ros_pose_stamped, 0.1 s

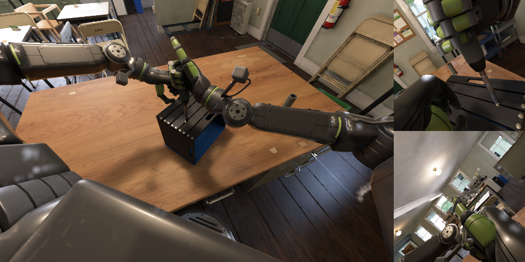R 374 235 401, -37 92 10, 92 35 17, 0, tips 64 95 80, 22 34 63, 6 32 58, -12 29 54, -28 42 70. L 447 232 240, 0 -34 -94, -53 80 -29, 2, tips 18 -34 106, 18 -59 108, 7 -43 74, -10 -40 66, -21 -39 59. Base. Camera 92 28 608, 56 20 -81, 35 -94 0
right_pose: {position: {x: 0.3736, y: 0.2354, z: 0.4015}, orientation: {x: -0.326, y: -0.584, z: -0.468, w: 0.577}}
right_gripper: {position: 0.0000}
right_thumb: {thumb_x: 0.0643, thumb_y: 0.0950, thumb_z: 0.0800}
right_index: {index_x: 0.0217, index_y: 0.0335, index_z: 0.0630}
right_middle: {middle_x: 0.0056, middle_y: 0.0316, middle_z: 0.0584}
right_ring: {ring_x: -0.0116, ring_y: 0.0289, ring_z: 0.0538}
right_little: {little_x: -0.0281, little_y: 0.0415, little_z: 0.0702}
left_pose: {position: {x: 0.4474, y: 0.2317, z: 0.2395}, orientation: {x: 0.271, y: -0.947, z: 0.165, w: 0.048}}
left_gripper: {position: 0.0020}
left_thumb: {thumb_x: 0.0177, thumb_y: -0.0341, thumb_z: 0.1063}
left_index: {index_x: 0.0182, index_y: -0.0593, index_z: 0.1081}
left_middle: {middle_x: 0.0065, middle_y: -0.0430, middle_z: 0.0737}
left_ring: {ring_x: -0.0098, ring_y: -0.0401, ring_z: 0.0661}
left_little: {little_x: -0.0213, little_y: -0.0387, little_z: 0.0594}
base: {forward: 0.0000, left: 0.0000, turn_left: 0.000}

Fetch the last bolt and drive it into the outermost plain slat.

right_pose: {position: {x: 0.3729, y: 0.2361, z: 0.4029}, orientation: {x: -0.326, y: -0.585, z: -0.468, w: 0.576}}
right_thumb: {thumb_x: 0.0639, thumb_y: 0.0952, thumb_z: 0.0800}
right_index: {index_x: 0.0217, index_y: 0.0357, index_z: 0.0617}
right_middle: {middle_x: 0.0054, middle_y: 0.0353, middle_z: 0.0561}
right_ring: {ring_x: -0.0120, ring_y: 0.0318, ring_z: 0.0499}
right_little: {little_x: -0.0282, little_y: 0.0413, little_z: 0.0682}
left_pose: {position: {x: 0.4470, y: 0.2318, z: 0.2396}, orientation: {x: 0.271, y: -0.947, z: 0.165, w: 0.048}}
left_gripper: {position: 0.0022}
left_thumb: {thumb_x: 0.0177, thumb_y: -0.0337, thumb_z: 0.1065}
left_index: {index_x: 0.0181, index_y: -0.0599, index_z: 0.1081}
left_middle: {middle_x: 0.0065, middle_y: -0.0431, middle_z: 0.0739}
left_ring: {ring_x: -0.0098, ring_y: -0.0401, ring_z: 0.0662}
left_little: {little_x: -0.0211, little_y: -0.0387, little_z: 0.0594}
base: {forward: 0.0001, left: -0.0001, turn_left: 0.000}
